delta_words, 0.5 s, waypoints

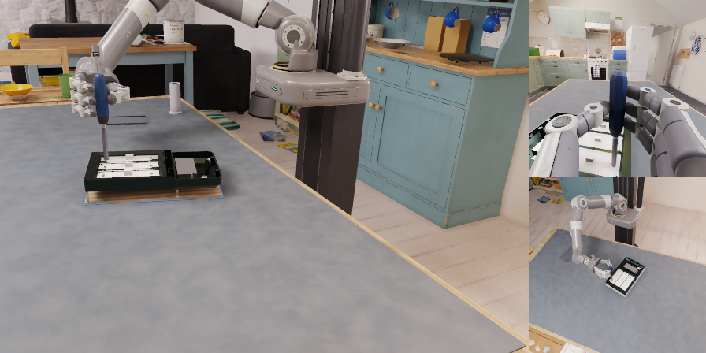R -380 287 1163, 36 4 -93, -93 1 -36, 21, tips 0 -24 175, 30 20 178, 0 20 178, -30 21 177. Base. Camera 490, 2 37 93, 100 -5 0

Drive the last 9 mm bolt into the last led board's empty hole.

R down 6 away 1 tipaway 0 close 15t500519494i500489496m500487496r500490497 B500500500
